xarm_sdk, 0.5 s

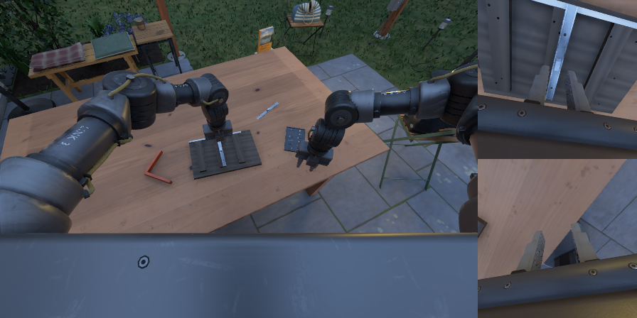R 450 -260 112, -1 0 -100, -34 -94 0, 40. L 582 83 76, 0 1 -100, 24 -97 -1, 25. Base. Head 0 60. Camera 117 0 746, 50 0 -87, 0 -100 0
right.set_servo_cartesian([450.1, -259.8, 112.0, 179.9, 0.3, -19.9])
right.set_gripper_position(308)
left.set_servo_cartesian([582.0, 83.2, 75.6, -179.7, -0.2, 13.7])
left.set_gripper_position(194)
base.move(0.0, 0.0, 0.0)
head.move(-0.1, 60.0)

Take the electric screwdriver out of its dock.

right.set_servo_cartesian([450.2, -259.9, 111.9, 179.9, 0.3, -19.9])
left.set_servo_cartesian([577.3, 94.7, 78.6, -179.7, -0.1, 14.2])
left.set_gripper_position(240)
head.move(0.0, 60.0)
